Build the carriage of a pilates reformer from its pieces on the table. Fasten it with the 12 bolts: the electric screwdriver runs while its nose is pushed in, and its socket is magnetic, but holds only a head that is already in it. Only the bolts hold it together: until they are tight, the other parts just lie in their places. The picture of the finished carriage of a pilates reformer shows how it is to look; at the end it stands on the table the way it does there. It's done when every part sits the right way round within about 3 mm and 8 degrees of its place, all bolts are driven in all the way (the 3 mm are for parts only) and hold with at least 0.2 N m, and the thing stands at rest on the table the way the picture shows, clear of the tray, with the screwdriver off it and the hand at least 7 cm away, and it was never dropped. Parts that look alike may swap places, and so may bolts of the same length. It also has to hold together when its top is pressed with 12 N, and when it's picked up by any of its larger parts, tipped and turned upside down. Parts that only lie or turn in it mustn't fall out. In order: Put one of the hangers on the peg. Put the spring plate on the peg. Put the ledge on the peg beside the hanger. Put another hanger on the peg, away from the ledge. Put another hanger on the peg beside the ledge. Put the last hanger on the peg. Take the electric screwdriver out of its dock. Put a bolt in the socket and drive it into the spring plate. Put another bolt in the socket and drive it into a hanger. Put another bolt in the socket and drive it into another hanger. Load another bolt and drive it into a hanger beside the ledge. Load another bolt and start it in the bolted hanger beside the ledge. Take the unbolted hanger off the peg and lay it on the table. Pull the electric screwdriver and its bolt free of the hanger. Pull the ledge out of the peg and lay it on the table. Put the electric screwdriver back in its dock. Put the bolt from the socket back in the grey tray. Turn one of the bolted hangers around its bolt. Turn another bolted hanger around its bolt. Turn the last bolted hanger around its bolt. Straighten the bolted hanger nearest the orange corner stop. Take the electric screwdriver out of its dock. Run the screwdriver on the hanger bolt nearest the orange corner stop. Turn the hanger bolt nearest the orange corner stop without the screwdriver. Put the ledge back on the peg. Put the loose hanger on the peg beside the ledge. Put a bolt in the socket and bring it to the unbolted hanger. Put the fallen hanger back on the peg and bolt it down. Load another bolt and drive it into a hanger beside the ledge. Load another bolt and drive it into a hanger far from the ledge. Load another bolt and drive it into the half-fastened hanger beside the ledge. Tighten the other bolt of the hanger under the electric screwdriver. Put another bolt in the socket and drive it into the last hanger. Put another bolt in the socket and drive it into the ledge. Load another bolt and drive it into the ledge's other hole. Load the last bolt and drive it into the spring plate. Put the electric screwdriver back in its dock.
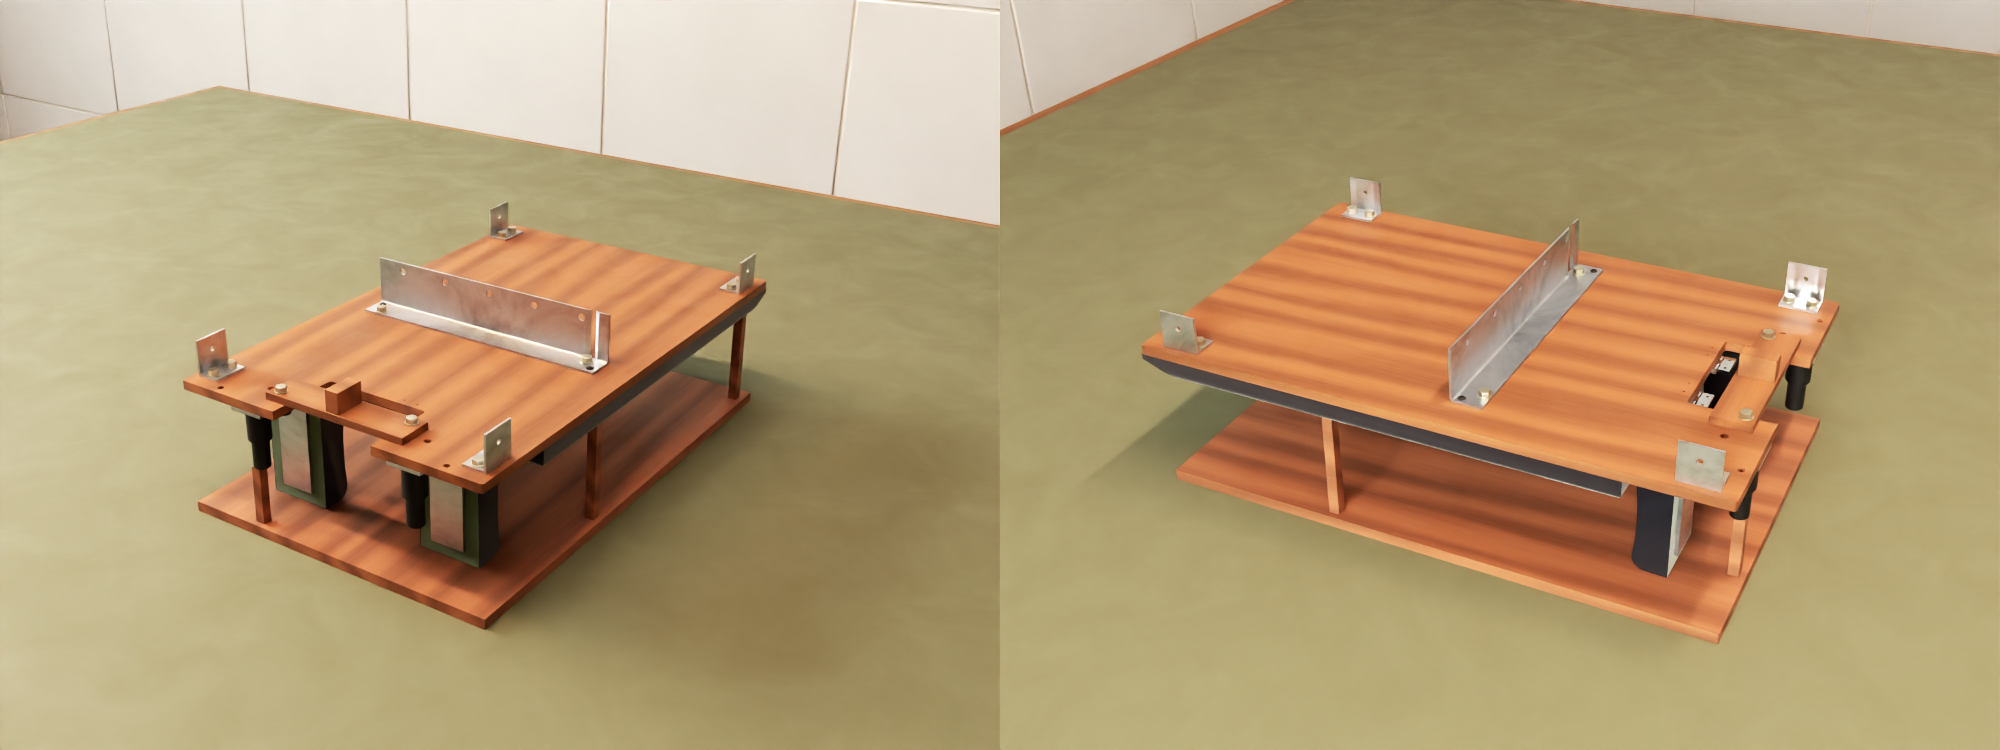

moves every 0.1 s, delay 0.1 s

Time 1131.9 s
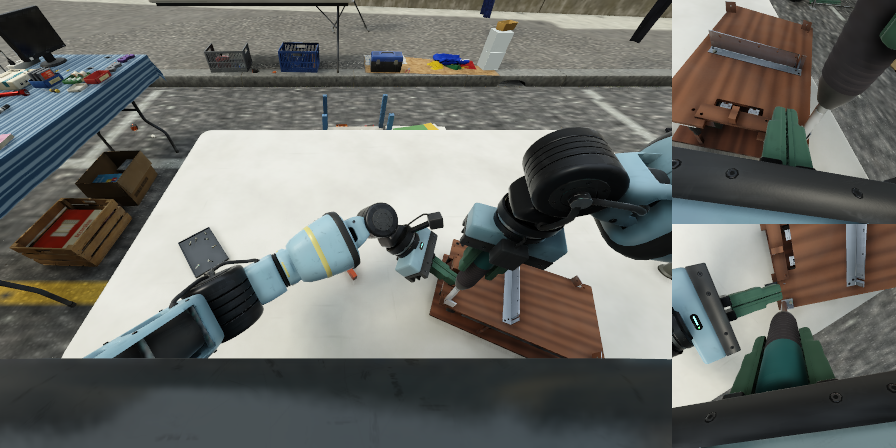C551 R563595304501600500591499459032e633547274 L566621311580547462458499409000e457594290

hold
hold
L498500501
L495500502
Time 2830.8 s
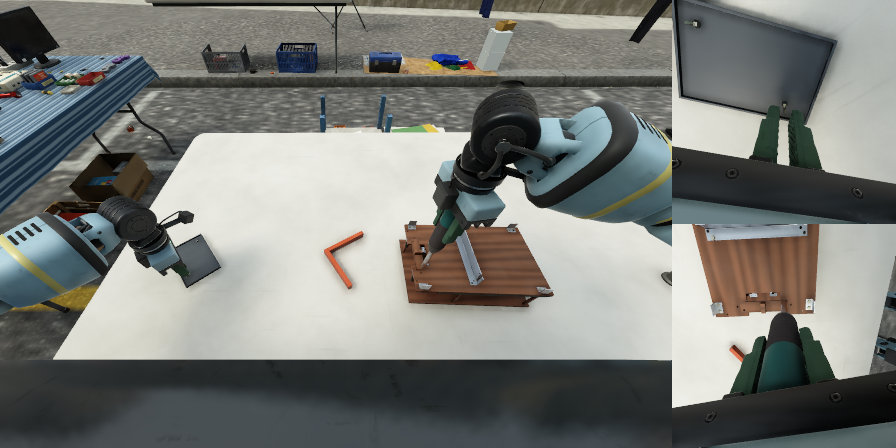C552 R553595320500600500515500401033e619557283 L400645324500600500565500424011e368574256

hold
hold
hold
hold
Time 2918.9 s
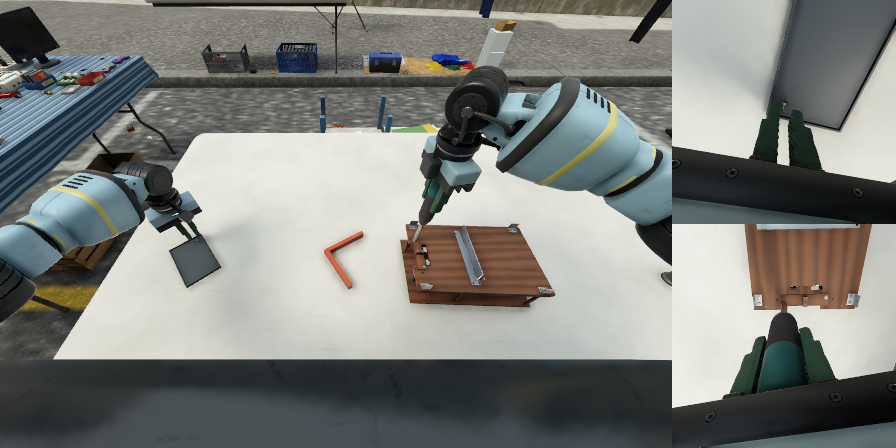C552 R552596339501600500518500402033e610555291 L396645353500600500425500434011e384572279

hold
hold
hold
hold
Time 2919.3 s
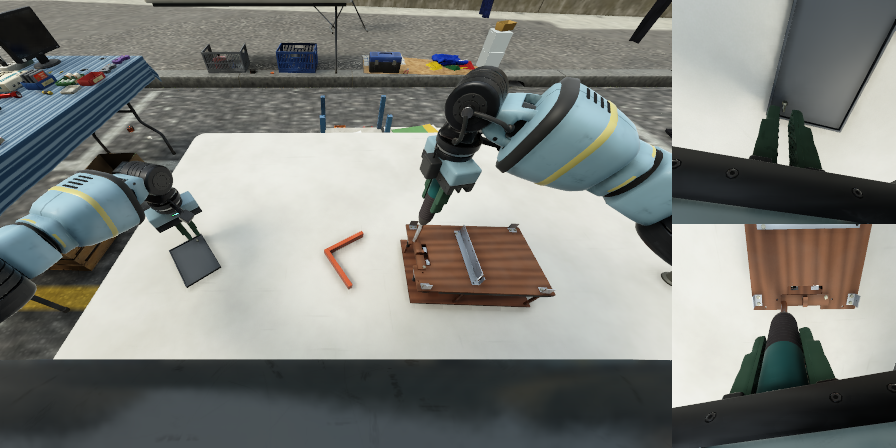C552 R552596339501600500518500402033e610555291 L396645353500600500425500434011e384572279

hold
hold
hold
hold
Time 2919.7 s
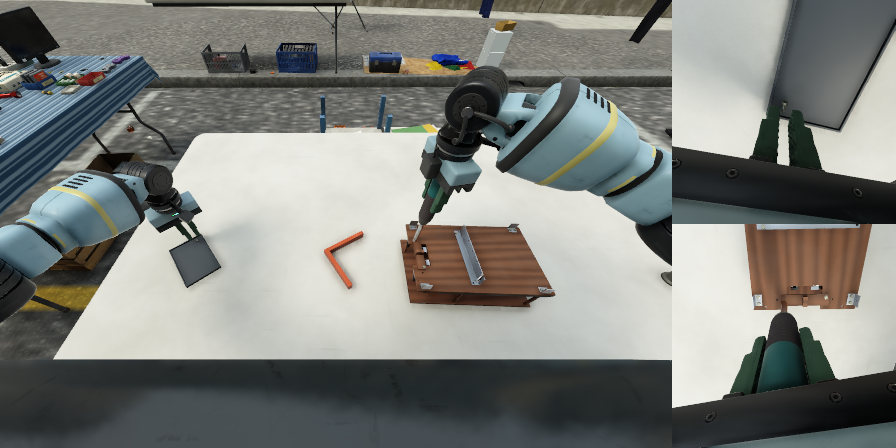C552 R552596339501600500518500402033e610555291 L396645353500600500425500434011e384572279

hold
hold
hold
hold
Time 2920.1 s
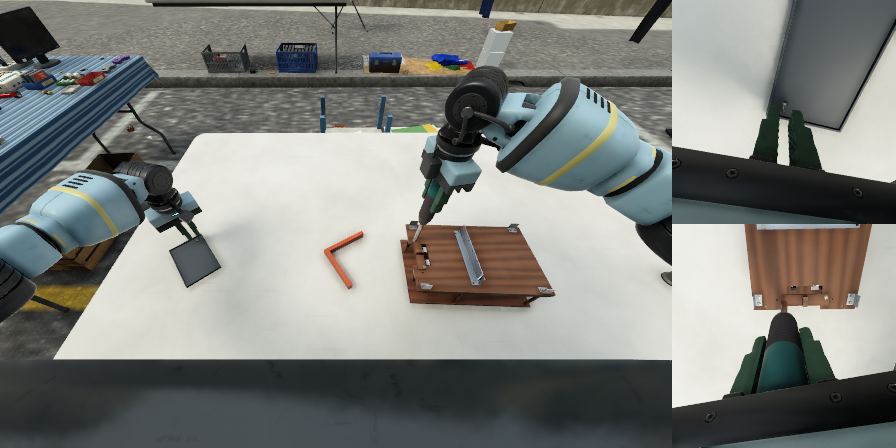C552 R552596339501600500518500402033e610555291 L396645353500600500425500434011e384572279

hold
hold
R500499500500501500500
R500504500
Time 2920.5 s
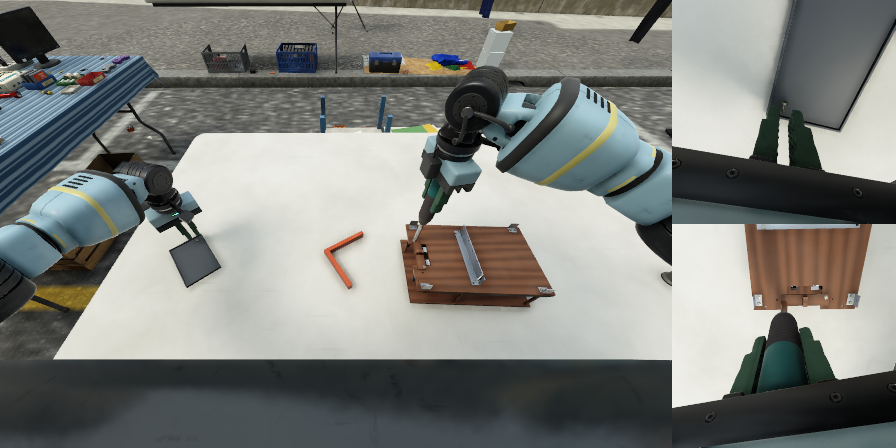C552 R552596339501600500518500402033e610555291 L396645353500600500425500434011e384572279

R500508499
R500504499
R500497500
R500496500
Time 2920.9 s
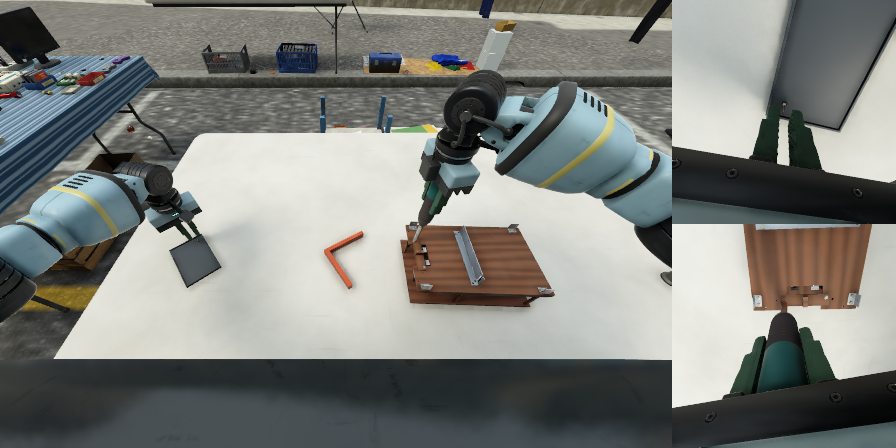C552 R552596339501600500517500401033e610555291 L396645354500600500425500434011e384572280

R500497500
R500497500500501500500
hold
R500498500500500500500
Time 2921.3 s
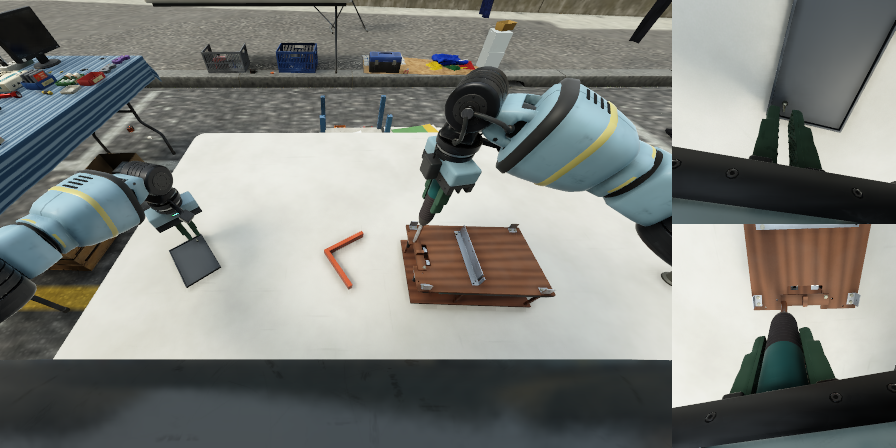C552 R552596339501600500516500401033e610555291 L396645353500600500425500434011e384572279

hold
hold
hold
hold
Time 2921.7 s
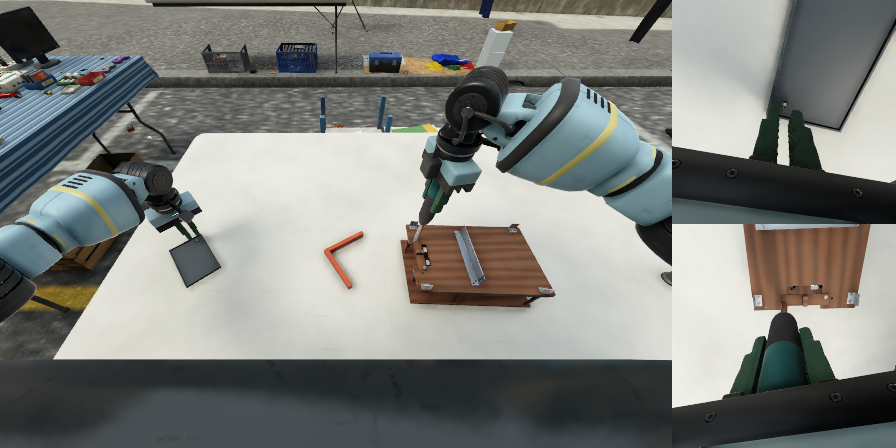C552 R552596339501600500517500401033e610555291 L396645353500600500425500434011e384572279

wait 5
R499503500
R499507500
R500505500
R500498500500501500500
R500500501500501500500
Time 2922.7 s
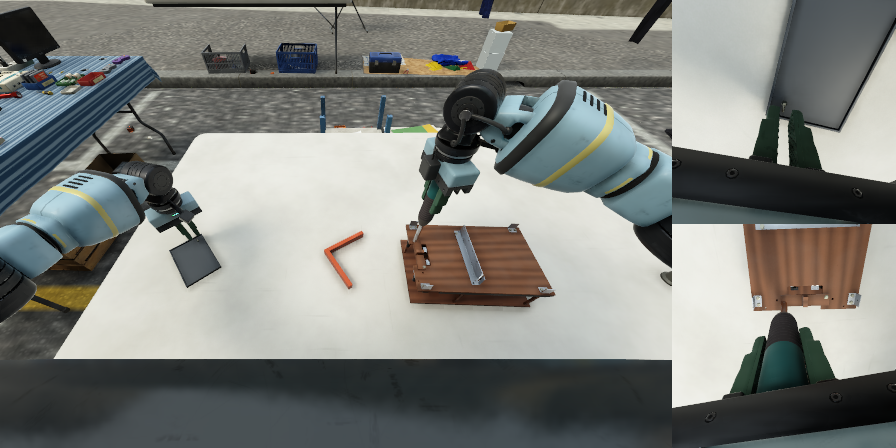C552 R552596339501600500517500401033e610555291 L396645354500600500425500434011e384572280

hold
hold
hold
hold
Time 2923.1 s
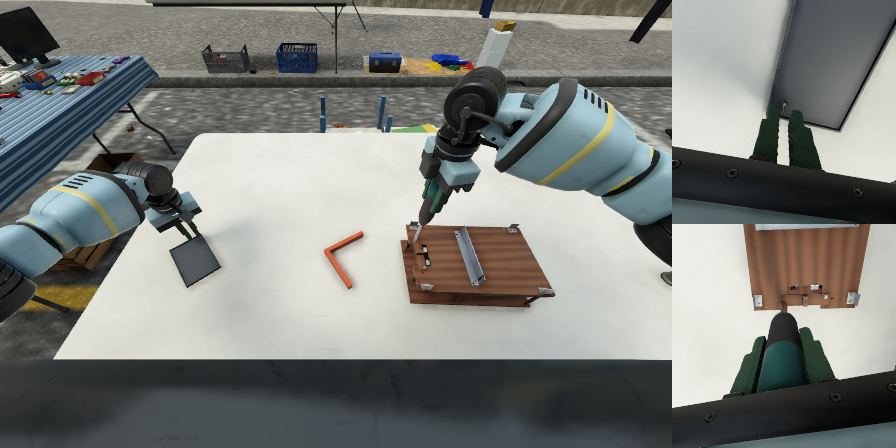C552 R552596339501600500517500401033e610555291 L396645354500600500425500434011e384572280

hold
R500501500
R500498500
R500496499
R500495499
hold
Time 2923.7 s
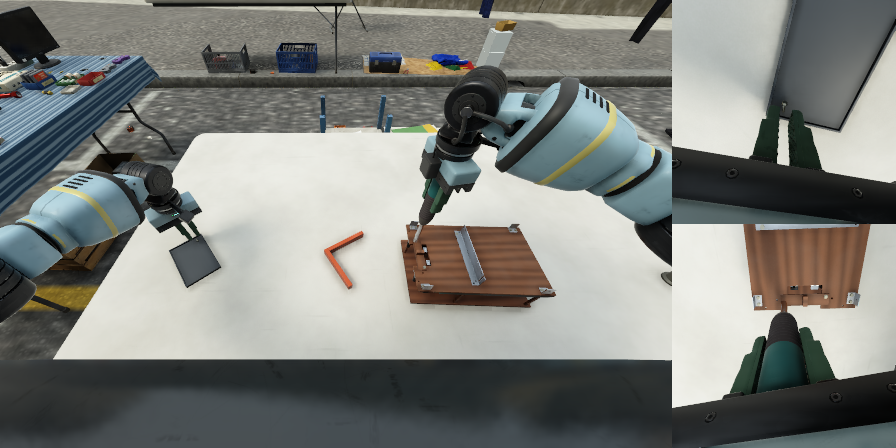C552 R552595339501600500517500401033e610554291 L396645354500600500425500434011e384572279

hold
hold
hold
hold
hold
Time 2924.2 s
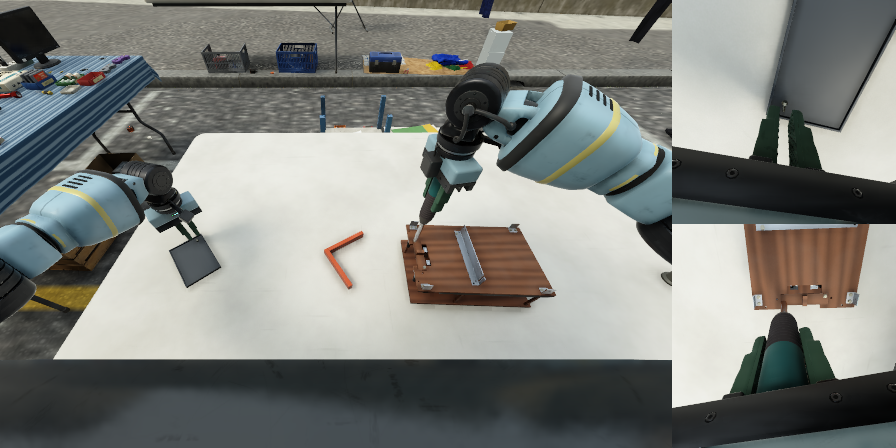C552 R552595339501600500517500401033e610554291 L396645353500600500425500434011e384572279

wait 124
L500501500501499499500
L499503500502497499500
L499504499503495498500
L500505499504493497500
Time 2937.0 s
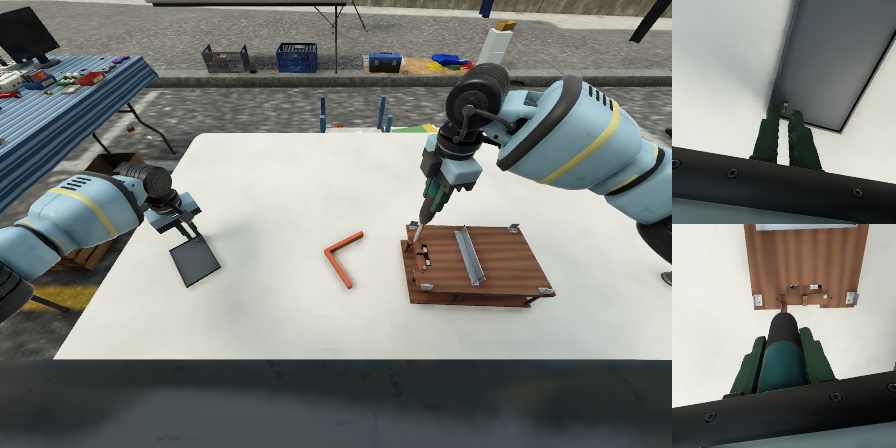C552 R552595339501600500517500401033e610554291 L396646353503600503429504430011e383572278

L499505500505493497500
L500506500503495498500
L500506500
L500505500
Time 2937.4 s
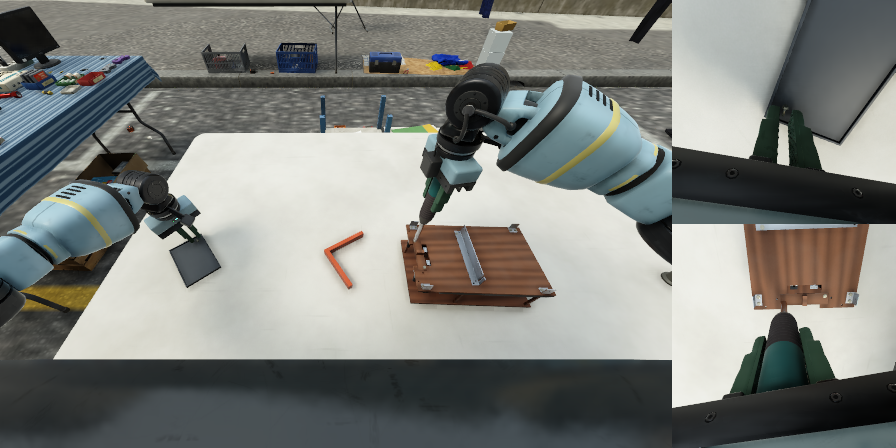C552 R552595339501600500517500401033e610554291 L396649353505600507433508426011e381574276

L500504500
L500503500
L500502500
hold
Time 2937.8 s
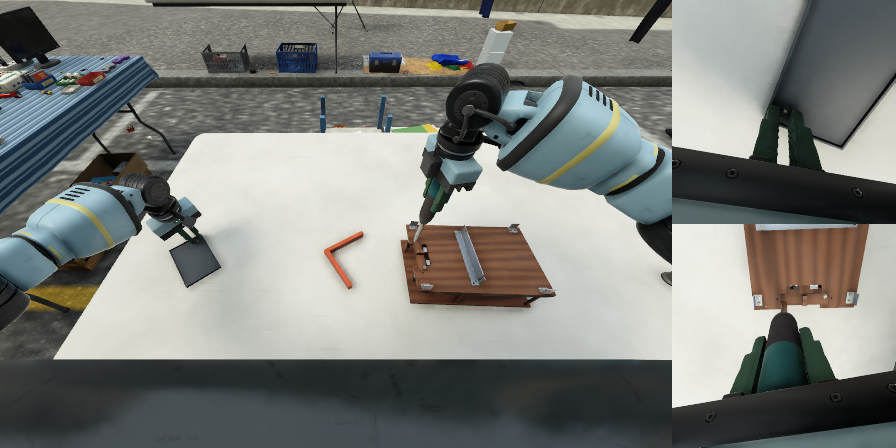C552 R552595339501600500517500401033e610554291 L395650353505600507433508426011e382574276

L500501500
L500501500
L500502500
hold
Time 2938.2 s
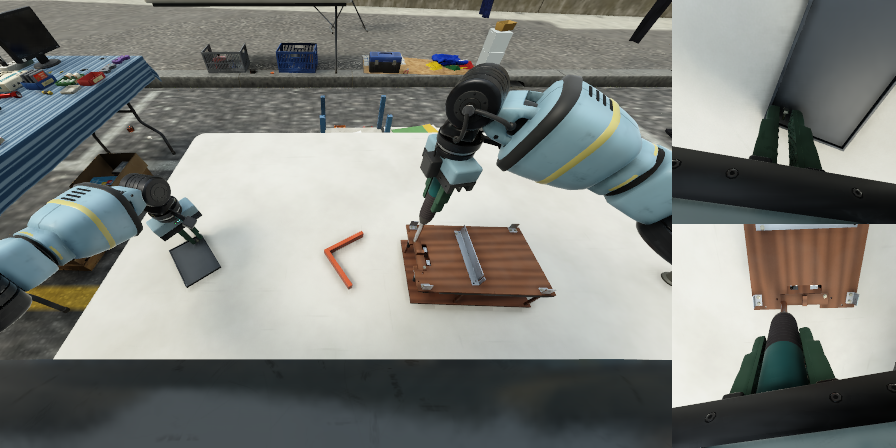C552 R552595339501600500517500401033e610554291 L395651354505600507433508426011e382575276

L500501499
L500501499
L500502499
hold
L500500500
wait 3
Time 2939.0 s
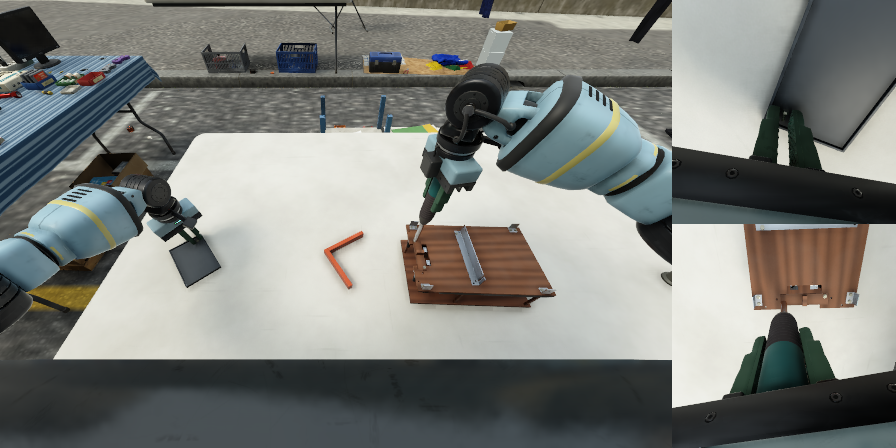C552 R552595339501600500517500401033e610554291 L396651354505600507433508426011e382575276

hold
hold
L500500500500500500497
hold
L499501499500500500497
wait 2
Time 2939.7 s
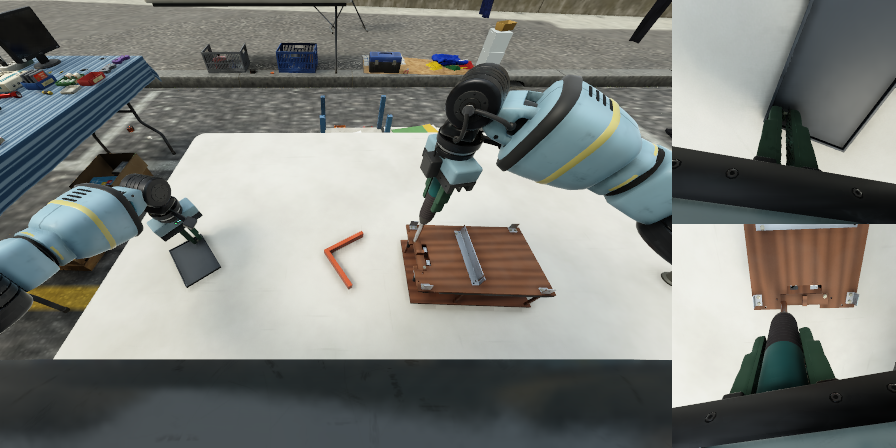C552 R552595339501600500517500401033e610554291 L395651353505600507433509426006e382575276

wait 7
L500500500
L500499500
L500497500
L500495499
L501495497
L502496494
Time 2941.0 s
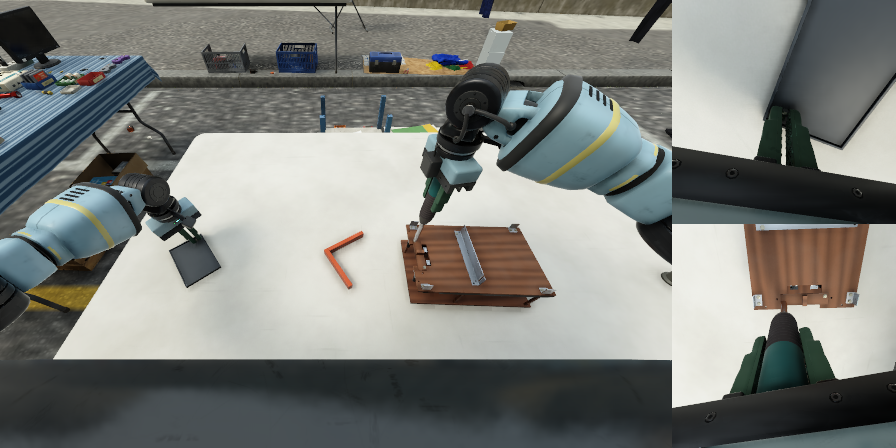C552 R552595339501600500517500401033e610554291 L396649353505600507433508426006e381574275

L501498492
L501500491
L502503494
L501505497
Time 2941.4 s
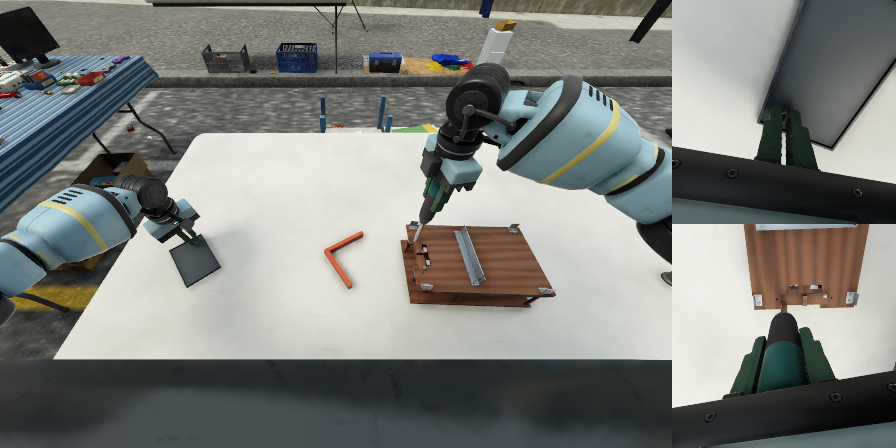C552 R552595339501600500517500401033e610554291 L396649350505600507433508426006e379574273

L500504500
L500503500
L500501500
L500501500500500500505
